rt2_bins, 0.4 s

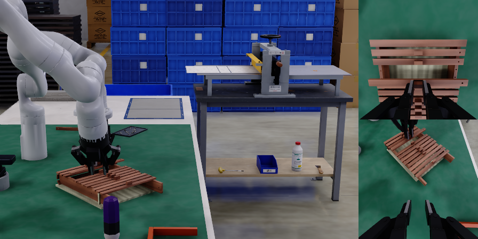R 389 -288 171, 0 50 -86, 100 0 0, 28. L 347 20 98, 0 0 -100, 74 67 0, 17. Camera 585 -1731 669, 2 97 -24, 100 -2 0

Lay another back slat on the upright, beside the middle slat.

0 128 128 128 128 128 128 171 128 128 120 130 128 130 221
